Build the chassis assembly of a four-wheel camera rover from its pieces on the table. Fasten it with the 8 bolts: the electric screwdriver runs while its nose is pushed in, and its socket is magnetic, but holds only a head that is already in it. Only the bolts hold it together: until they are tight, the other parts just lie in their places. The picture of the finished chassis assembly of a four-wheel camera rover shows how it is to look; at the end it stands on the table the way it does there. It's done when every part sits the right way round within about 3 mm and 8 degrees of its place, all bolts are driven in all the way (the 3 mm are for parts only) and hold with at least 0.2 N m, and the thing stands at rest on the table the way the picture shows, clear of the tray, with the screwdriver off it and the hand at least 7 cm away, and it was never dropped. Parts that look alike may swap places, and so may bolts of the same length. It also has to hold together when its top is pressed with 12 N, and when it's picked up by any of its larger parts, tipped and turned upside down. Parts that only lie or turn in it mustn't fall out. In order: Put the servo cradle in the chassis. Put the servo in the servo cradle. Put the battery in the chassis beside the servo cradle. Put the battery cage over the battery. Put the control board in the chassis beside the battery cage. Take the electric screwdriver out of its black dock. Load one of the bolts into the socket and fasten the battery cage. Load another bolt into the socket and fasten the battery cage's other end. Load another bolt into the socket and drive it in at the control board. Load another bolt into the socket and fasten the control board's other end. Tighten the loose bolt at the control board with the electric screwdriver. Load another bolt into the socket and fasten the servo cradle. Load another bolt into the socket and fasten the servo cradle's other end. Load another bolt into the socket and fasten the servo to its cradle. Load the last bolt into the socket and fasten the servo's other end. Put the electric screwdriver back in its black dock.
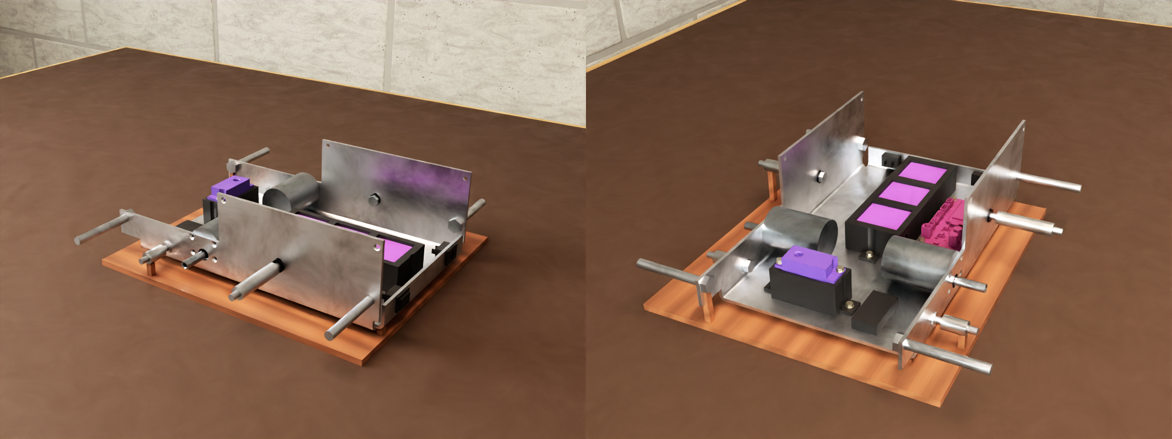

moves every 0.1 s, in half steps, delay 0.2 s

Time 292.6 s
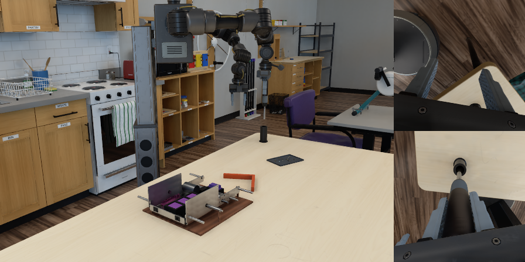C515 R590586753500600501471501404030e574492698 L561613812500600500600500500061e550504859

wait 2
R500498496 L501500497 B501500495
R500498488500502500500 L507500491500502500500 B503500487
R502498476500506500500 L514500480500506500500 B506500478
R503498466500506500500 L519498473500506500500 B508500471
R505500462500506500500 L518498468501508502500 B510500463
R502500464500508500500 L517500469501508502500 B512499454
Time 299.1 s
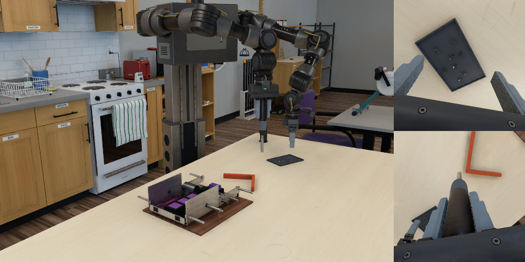C515 R564586610500600500401500483030e508493600 L609632668500600500477500403099e641519698

L500506504500510500500e503514512
hold
hold
hold
L500500500
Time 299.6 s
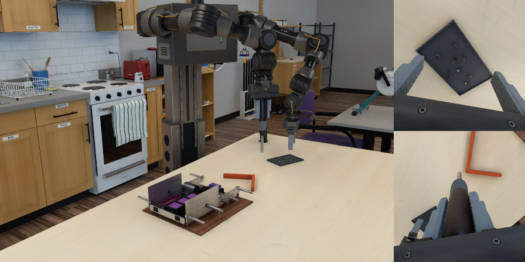C515 R564586610500600500401500483030e508493600 L609634669500600500467500405099e642522701

hold
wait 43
L498500501500498500460
L498502504500490500460
L497506507500480500460
L498512508500472500460
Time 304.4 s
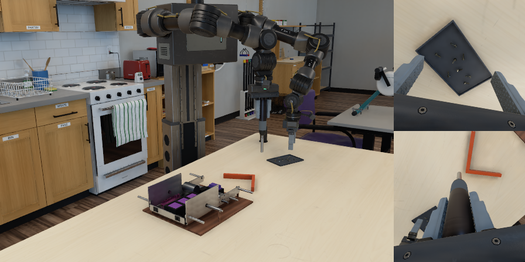C515 R564586610500600500401500483030e508493600 L609634669500600500468500405099e642522701

L498514513500462500460
L498518515500452500460
L497520518499446498460
L497520518499444498471
L497520518500444500500e497518518
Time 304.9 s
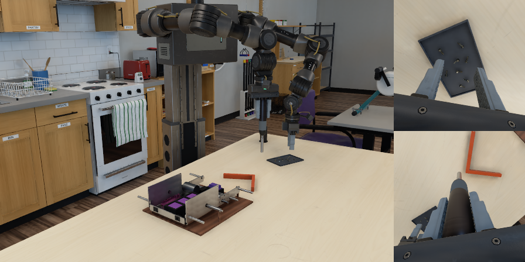C515 R564586610500600500401500483030e508493600 L609638672500600500497500400038e642526704

L496520516500446500500
L495518515500452500500
L495516515500458500500
L498514513498464501500
L499512510498472501500
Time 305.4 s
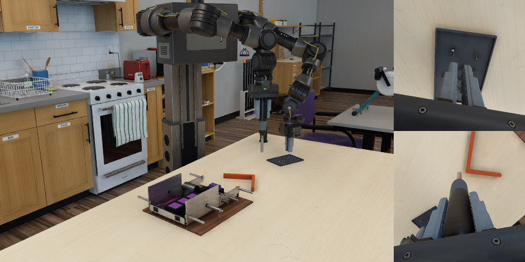C515 R564586610500600500401500483030e508493600 L608643676500600500546500411008e641532709

L498508508500478500500
L498504504500486500500
L498502501500490500500
hold
hold
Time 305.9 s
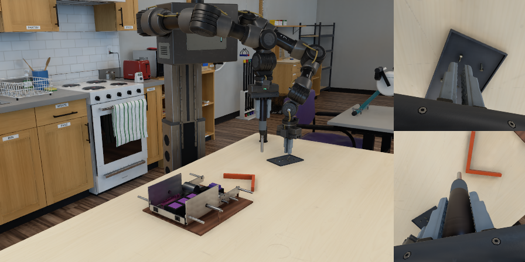C515 R564586610500600500401500483030e508493600 L607646679500600500566500425008e640535713

hold
hold
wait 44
L500512500500504500500
L500526500500508500500
L498526501
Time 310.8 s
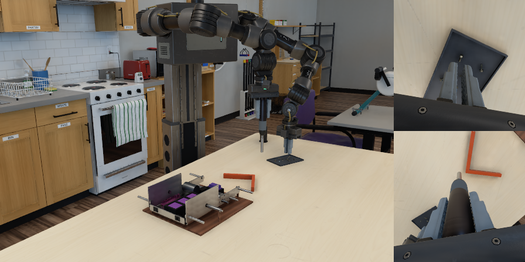C515 R564586610500600500401500483030e508493600 L607646679500600500567500426008e640536713

L497518499
L498512501
L498508501
hold
hold
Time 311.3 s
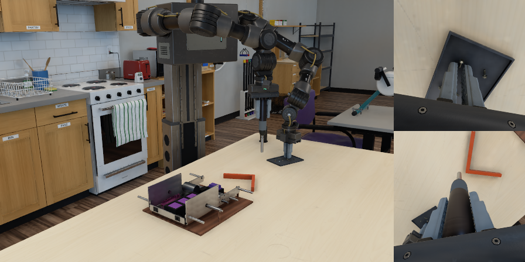C515 R564586610500600500401500483030e508493600 L607652679500600500565500424008e638539712

hold
hold
L500500500500502500500
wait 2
L500502500
hold
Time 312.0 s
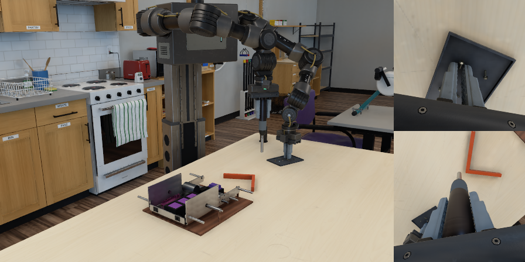C515 R564586610500600500401500483030e508493600 L607652679500600500564500423008e638539712

hold
hold
hold
hold
L501502502500500500492
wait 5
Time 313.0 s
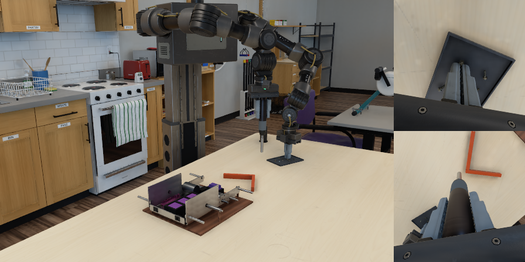C515 R564586610500600500401500483030e508493600 L607652679500600500564500423002e638539712

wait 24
R497496499 L498500501e500496493
R488496496503500498500 L498488501
R473494490508500493500 L500472500
R456494484514500489500 L494454494498506501500
R441494479520500486500 L485444486495518503500
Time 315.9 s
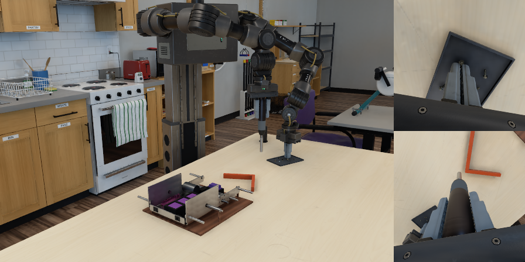C515 R562586609502600502401502483030e507493599 L607651679500600500564500423002e638538711

R428494473524500481500 L474446476491532505500
R423494469525500480500 L467454464488546507500
R430498472524500481500 L463468457485552506500
R441502479520500483500 L463478457482554506500e500486481
R456502484516500488500 L464484459481554504500
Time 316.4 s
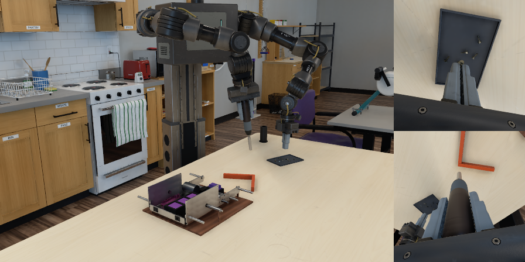C515 R545584603517596521403520485030e479496584 L602638672495600493541496409002e642531711

R465500488513500490500 L462488460480554505500
R476498491509500492500 L461492458479554503500
R484500496507500496500 L460494456478554502500
R492500498 L460496456477554500500
R497498499502500499500 L463498457476554498500
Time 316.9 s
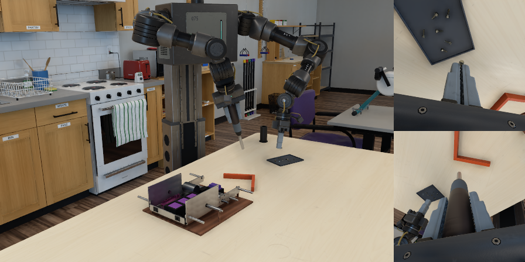C515 R536585599526591532406531488030e459501580 L591634661485597481493480402002e641529707

R500498500 L461496458475552497500e489502478
L461494458474552495500
L462494460474550495500
L459494459471550494500
L459494459470550492500
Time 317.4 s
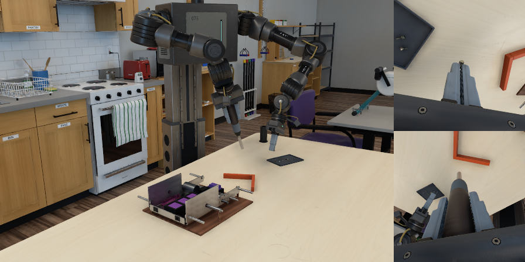C515 R535585599527590533406532489030e458501580 L581633649475592470448461424002e639530702

L461494458469550491500
L462492460468548489500e486504476
L460492461468546489500
L462492460467546487500
L463494462466544486500
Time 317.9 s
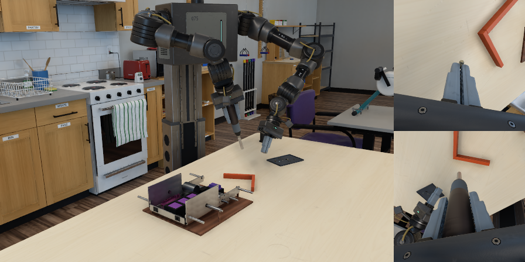C515 R535585599527591533406532489030e458501580 L570632638466584458419451468002e635532696

L462494460465544484500e480522491
L462494460465542484500
L461492458463542485500
L461492458462540483500
L463492462464536482500
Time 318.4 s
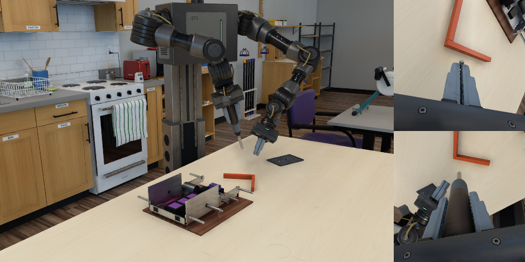C515 R535585599527591533406532489030e458501580 L560630627457575449410461518002e630536692

L465492465465534481500e480524493
L472492468469528483500
L476494472473524486500
L478494476477520488500
L482496481482516490500
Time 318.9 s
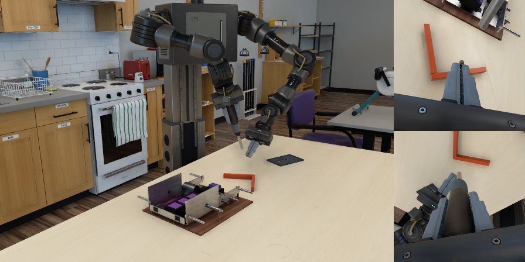C515 R535585599527590533406532489030e458501580 L551628618451565441417486554002e623541687

L487498487487510494500
L493498492491506496500
hold
hold
hold
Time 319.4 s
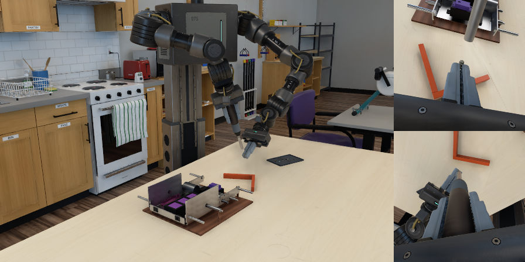C515 R535585599527590533406532489030e458501580 L547628614449560439423500564002e620542685

hold
hold
hold
hold
hold
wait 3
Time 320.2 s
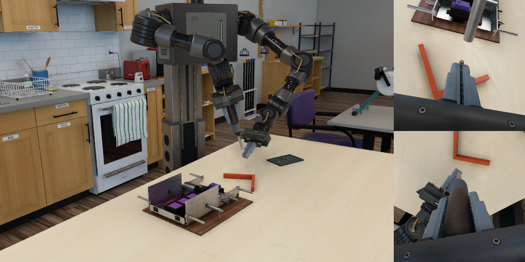C515 R535585599527590533406532489030e458501580 L547628614449560439423499564002e620542685

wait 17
R502502503
R504510507
R508516509
R508518509
R505516509
R504512507
R503504505500498500500
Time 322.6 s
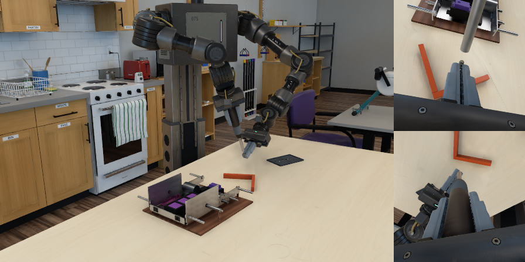C515 R536589600527591533406532488030e459504580 L547628614449560439423499564002e620542685

hold
hold
R500498500
hold
hold
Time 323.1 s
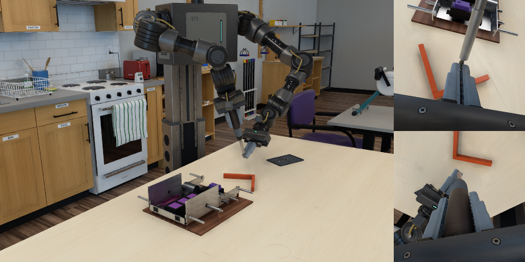C515 R537591601526591533406532488030e461505580 L547628614449560439423499564002e620542685

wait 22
L500496500
L497492499
L497490499
L497492499
L499496498
L501498497
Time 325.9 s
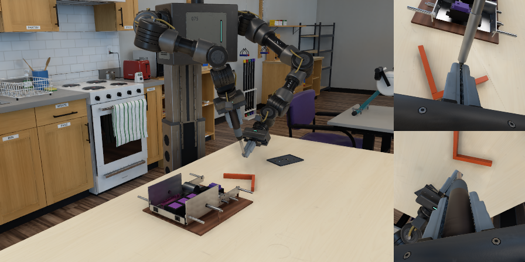C515 R537591601526591533406532488030e461505580 L547627614449560439423499564002e620542684

hold
L502498499
hold
L501496502
L498496504
hold
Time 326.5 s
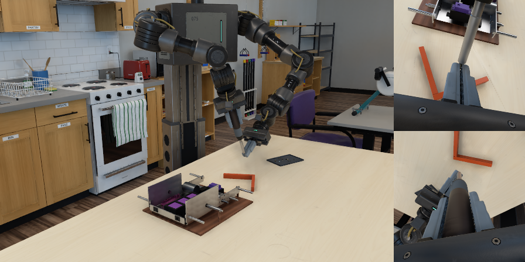C515 R537590601526591533406532488030e461505580 L547626613449560439423499564002e620541684

L496498500
L495500499
L496498498
L500496500
R501498502505514504500e500498500 L500494500
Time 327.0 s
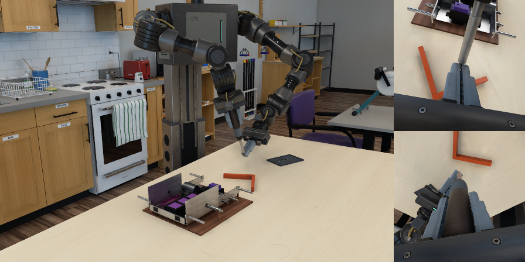C515 R537590601526591533406531488030e461505580 L547626613449560439423499564002e620541684

R501500502513540513500
R501500502518566522500
R501500502522582529500
R500500500526590531500
R502500499526590531500
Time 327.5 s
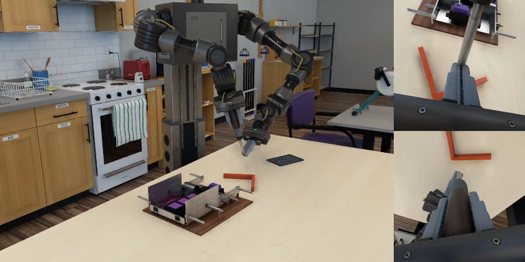C515 R537590601526591533404522515030e460506580 L547625613449560439423499564001e620541684

R502500499524580528500e497514502 L500498500
R501500502518564522500
R501500502511540514500
R499500503502508503500
R501500502498490497500 L499496498
